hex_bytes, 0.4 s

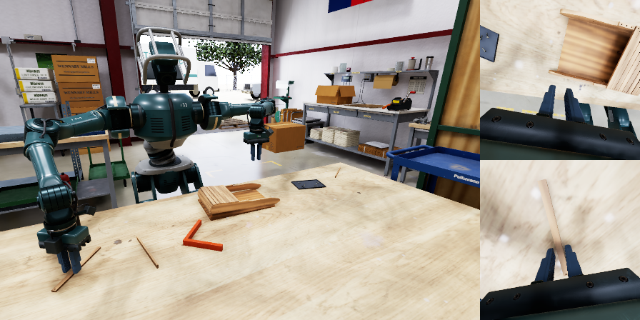R -459 491 571, 0 100 0, 99 0 -11, 20. L 75 340 1117, -1 100 0, -91 -1 -41, 18. Base. Camera 512, 0 30 95, 100 -1 0

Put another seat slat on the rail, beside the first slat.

7FF7FE832800800800CC2800800800800800800D4F800800800
